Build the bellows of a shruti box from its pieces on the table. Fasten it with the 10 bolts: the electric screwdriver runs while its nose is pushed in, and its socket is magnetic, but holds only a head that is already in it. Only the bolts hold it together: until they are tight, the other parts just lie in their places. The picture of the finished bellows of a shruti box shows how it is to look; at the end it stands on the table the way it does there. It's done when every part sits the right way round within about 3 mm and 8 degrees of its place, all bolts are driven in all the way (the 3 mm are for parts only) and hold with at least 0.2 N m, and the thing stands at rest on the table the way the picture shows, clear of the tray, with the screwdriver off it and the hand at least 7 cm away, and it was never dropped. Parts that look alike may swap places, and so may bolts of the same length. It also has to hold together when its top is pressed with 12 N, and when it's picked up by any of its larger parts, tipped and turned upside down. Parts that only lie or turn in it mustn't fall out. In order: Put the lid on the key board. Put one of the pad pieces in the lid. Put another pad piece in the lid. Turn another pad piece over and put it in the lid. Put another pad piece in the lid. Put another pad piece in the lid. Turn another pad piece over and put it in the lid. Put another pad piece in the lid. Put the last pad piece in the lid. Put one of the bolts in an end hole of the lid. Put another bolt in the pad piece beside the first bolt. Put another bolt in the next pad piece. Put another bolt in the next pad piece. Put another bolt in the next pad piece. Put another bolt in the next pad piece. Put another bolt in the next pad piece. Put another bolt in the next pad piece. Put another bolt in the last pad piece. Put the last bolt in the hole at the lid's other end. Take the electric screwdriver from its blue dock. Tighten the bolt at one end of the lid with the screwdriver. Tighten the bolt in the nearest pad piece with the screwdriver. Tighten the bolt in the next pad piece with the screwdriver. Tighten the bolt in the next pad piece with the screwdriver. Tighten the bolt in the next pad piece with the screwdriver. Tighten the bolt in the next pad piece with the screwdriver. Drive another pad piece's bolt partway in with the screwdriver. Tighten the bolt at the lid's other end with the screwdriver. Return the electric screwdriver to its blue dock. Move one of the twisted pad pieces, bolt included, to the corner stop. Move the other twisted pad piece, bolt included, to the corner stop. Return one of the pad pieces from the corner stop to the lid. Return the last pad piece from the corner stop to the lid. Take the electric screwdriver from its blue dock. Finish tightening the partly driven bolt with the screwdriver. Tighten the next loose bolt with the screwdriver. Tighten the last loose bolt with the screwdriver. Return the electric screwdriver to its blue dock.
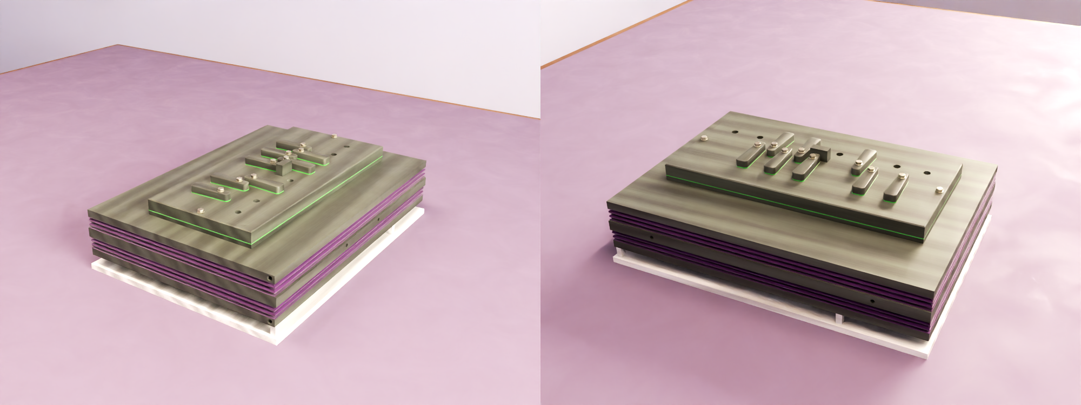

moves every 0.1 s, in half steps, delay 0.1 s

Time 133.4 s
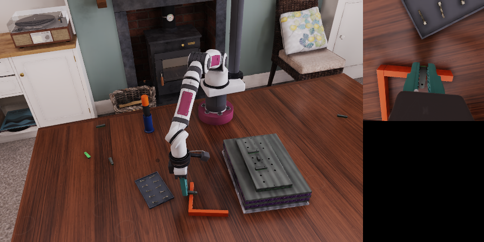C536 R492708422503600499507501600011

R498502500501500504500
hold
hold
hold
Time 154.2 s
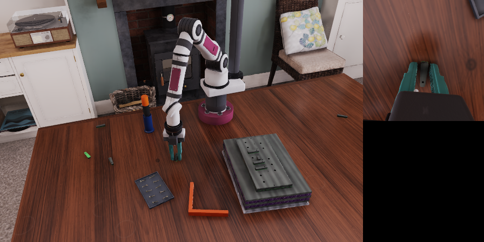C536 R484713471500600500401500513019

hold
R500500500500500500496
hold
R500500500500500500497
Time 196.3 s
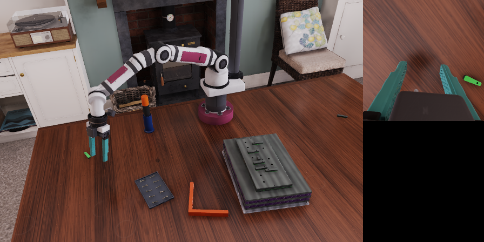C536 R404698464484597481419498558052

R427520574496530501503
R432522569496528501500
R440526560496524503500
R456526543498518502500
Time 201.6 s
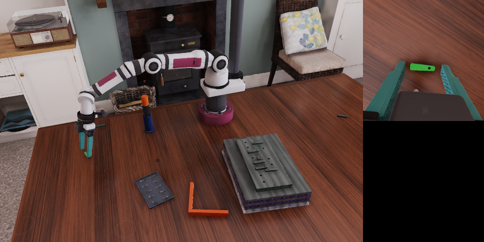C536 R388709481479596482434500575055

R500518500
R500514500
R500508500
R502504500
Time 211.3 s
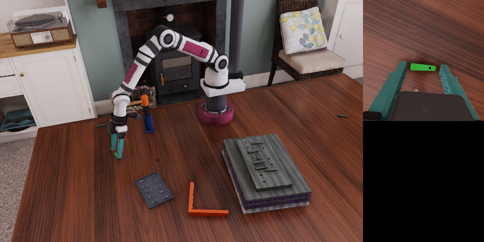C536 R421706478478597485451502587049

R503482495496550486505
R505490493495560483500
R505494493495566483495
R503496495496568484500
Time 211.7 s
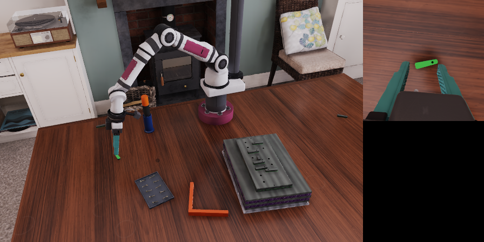C536 R422703477484598490487508599039

R503498495498568484495
R505498495498568484500
R505498495500570486495
R503498493502570488500
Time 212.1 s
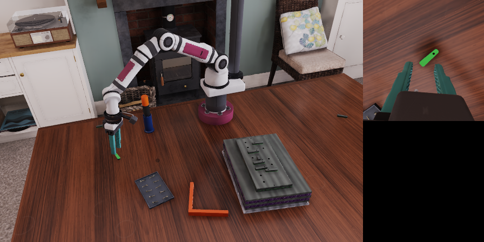C536 R423703476492600495539508592029

R503502493502564490496
R503506495503556491500
R503510495501542494500
R503512495501530496500
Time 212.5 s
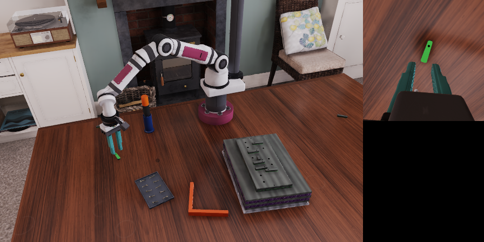C536 R423703475498600499576502565025

R502512498500516498500
R500510500500506500500
R500506500500502500503
R500502500
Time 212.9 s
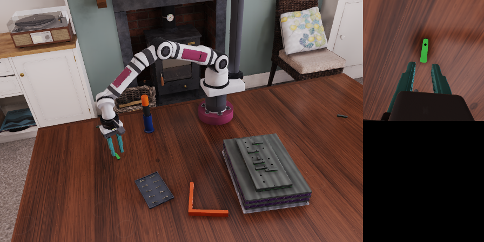C536 R424706475500600500583500556025

hold
R500500500500498500496
hold
R500500500500500500500
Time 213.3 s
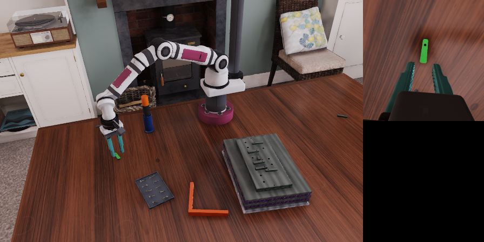C536 R424706475500600500582500557023

hold
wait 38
R500502500
R500506500
R500512500500502500500
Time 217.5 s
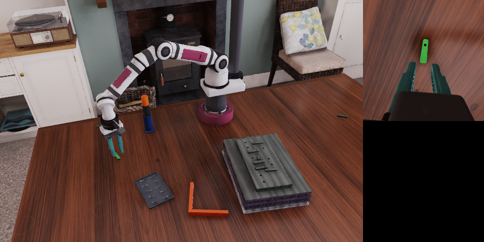C536 R424707475500600500583500556023

R500516498
R500518498
R500522500
R500522502
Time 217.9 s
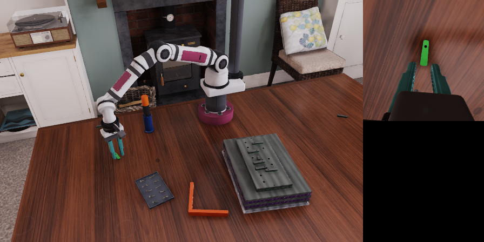C536 R424711475500600500583500556023

R498516502
R498510500500502500500
R500508500
hold
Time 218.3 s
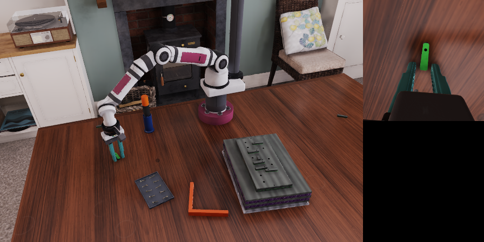C536 R424713475500600500584500555023

hold
R500500500500500500497
hold
R498500500500500500497
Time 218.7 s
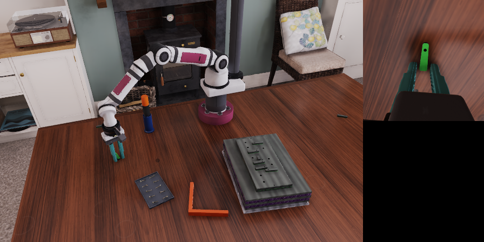C536 R424714475500600500584500555020

hold
R500500500500500500497
hold
R500498500500500500497
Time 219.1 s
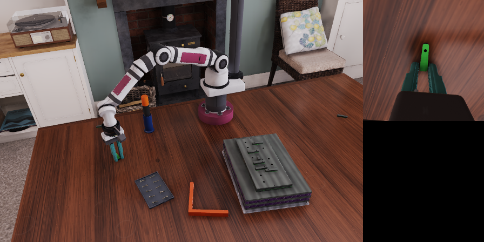C536 R424714475500600500584500555015

hold
R500500500500500500497
hold
hold
hold
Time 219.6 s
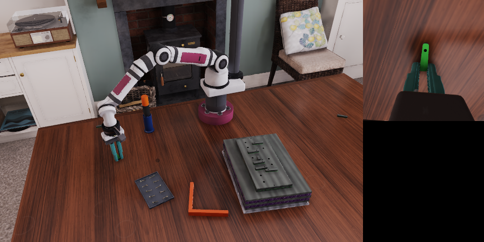C536 R424713475500600500584500555011

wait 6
R500498500
R500492500
R502484498500494500500
R507476495502488502500
R513470490504476501500
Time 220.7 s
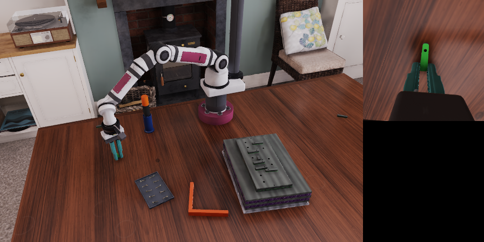C536 R424710474499600500581500559011

R518470483508462501500
R522474474510448500500
R530478469512438500500
R535484466514432500500
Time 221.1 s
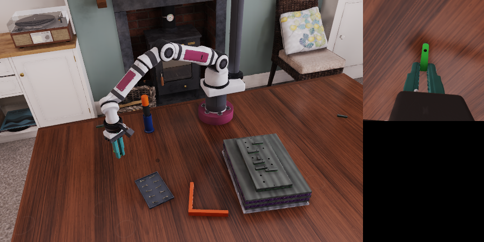C536 R429704469497600507554496584011

R535488466516430500500
R535488466516430500500
R539486468516432500500
R539486468516432498500
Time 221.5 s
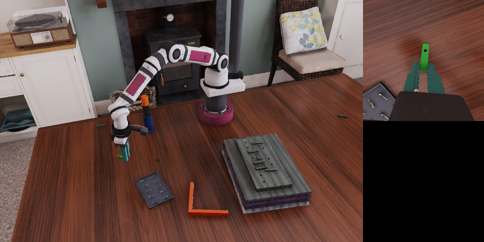C536 R439701461489598516498483599011

R539490466516432498500
R537492466518430497500
R535490466520430497500
R535488466520432497500
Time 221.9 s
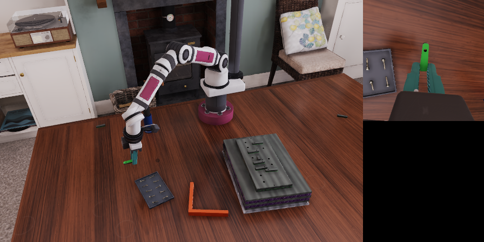C536 R447699453481596522448471581011

R533488467520432497500
R534490468520432497500
R538494470522432499500
R538496468524434498500
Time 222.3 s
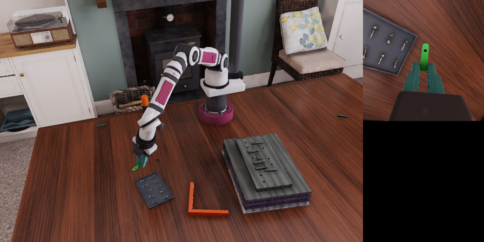C536 R454697447471593525419463545011

R538500468524434498500
R537500466524434498500
R539500466526434498500
R539500468528434500500
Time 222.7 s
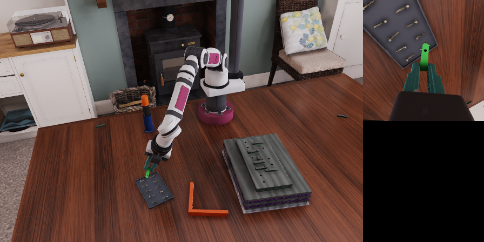C536 R463697440460588525409460493011

R540502470528434500500
R540504470528436500500
R542504469531436501500
R542506469531436503500
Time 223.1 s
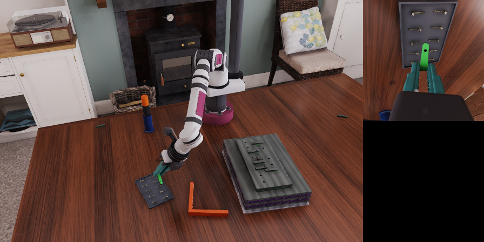C536 R473698433446582520429469437011

R542506469531436503500
R542506469533436503500
R540506472533440505500
R538510474531444507500
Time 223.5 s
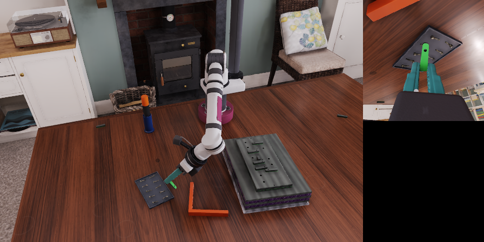C536 R480699427437576513463485409011

R535514476527452506500
R527520482521464503500
R518522485512478502500
R509522491506488501500
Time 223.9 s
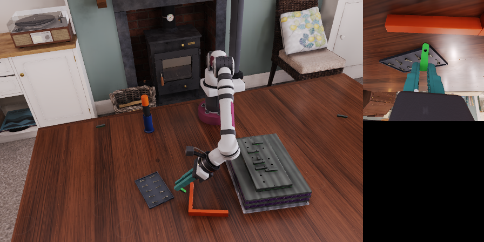C536 R486703423431572507490500401011

R503518495
R502512500
hold
hold
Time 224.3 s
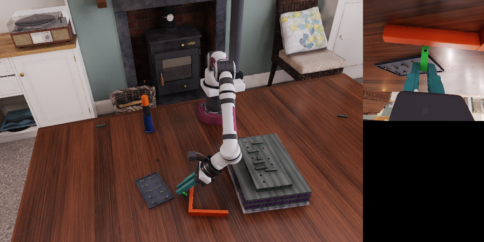C536 R487705423431572506492501400011

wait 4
R502500500
R506500499
R510498498500498498500
R516496498499498494500
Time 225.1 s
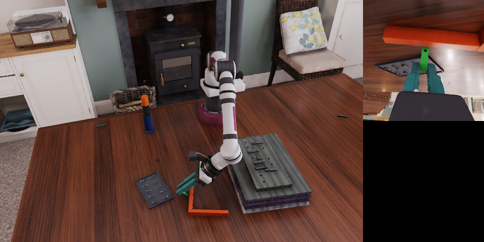C536 R488705423431572506492500400011

R518494497498500490500
R520492499500502484500
R524492498499500478500
R526496498498500474500
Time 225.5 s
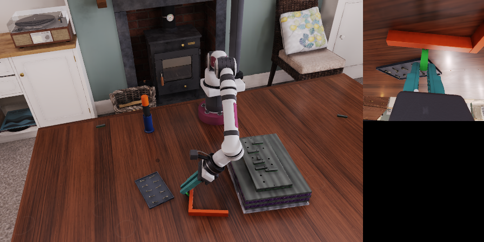C536 R492704422438578505492500400011

R526498498499500470500
R526500496499500466500
R524502498497500466500
R522506499497500466500
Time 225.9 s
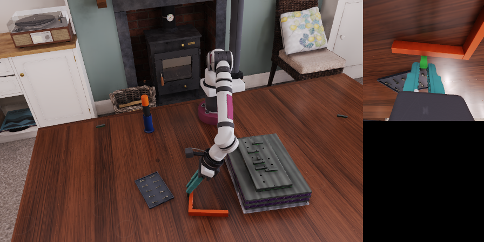C536 R498704422460592503493501400012

R518508499496500464500
R518512499496500464500
R518514499497500466500
R516514500497500470500
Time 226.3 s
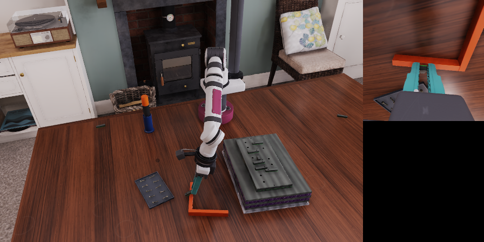C536 R502706421481598501493500400012

R512512500498500476500
R510510500499500482500
R506508501500500488500
R502504500499500492500
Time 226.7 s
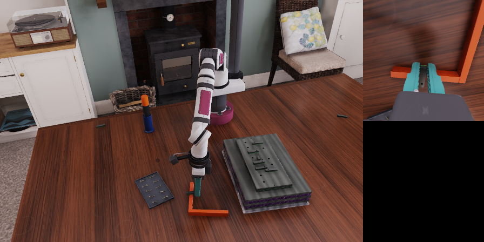C536 R505708421498600500493500400011

R500502500
hold
hold
hold
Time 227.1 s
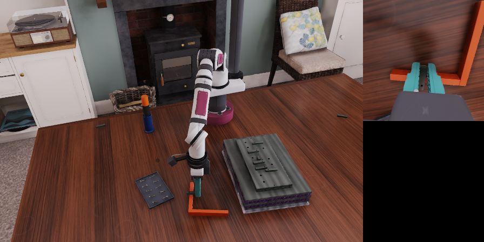C536 R505708421500600500493500400011

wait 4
R500496500
R500490500
R504480501
R514466502
